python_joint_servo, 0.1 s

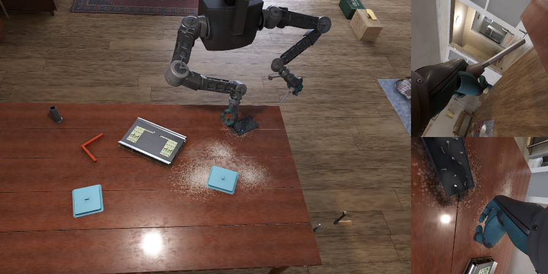R joints 83 34 -110 115 47 -90 46, 444 -169 82, -8 -69 -72, 82 36 -44, 3, tips 18 34 106, 19 60 108, 6 44 74, -10 40 66. L joints 65 80 -121 142 -31 -93 92, 378 360 117, 44 51 -74, -86 -2 -52, 0, tips 36 -61 104, 20 -34 72, 5 -34 71, -9 -30 66. Torso joints 409. Base. Camera 1409 -728 1419, -54 26 -80, 33 94 8
right.servo_j([1.456, 0.598, -1.924, 2.008, 0.821, -1.570, 0.799])
right.gripper.move(0.003)
right.move_thumb(0.018, 0.034, 0.106)
right.move_index(0.019, 0.060, 0.108)
right.move_middle(0.006, 0.044, 0.074)
right.move_ring(-0.010, 0.040, 0.066)
left.servo_j([1.140, 1.389, -2.116, 2.478, -0.542, -1.627, 1.610])
left.gripper.move(0.000)
left.move_thumb(0.036, -0.061, 0.104)
left.move_index(0.020, -0.034, 0.072)
left.move_middle(0.005, -0.034, 0.071)
left.move_ring(-0.009, -0.030, 0.066)
torso.move(0.409)
base.move(0.000, 0.000, 0.000)

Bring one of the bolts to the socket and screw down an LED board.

right.servo_j([1.502, 0.533, -1.985, 1.998, 0.870, -1.540, 0.509])
left.servo_j([1.139, 1.389, -2.116, 2.478, -0.540, -1.625, 1.613])
left.move_thumb(0.035, -0.064, 0.103)
left.move_index(0.022, -0.045, 0.058)
left.move_middle(0.006, -0.045, 0.055)
left.move_ring(-0.009, -0.043, 0.054)
torso.move(0.411)
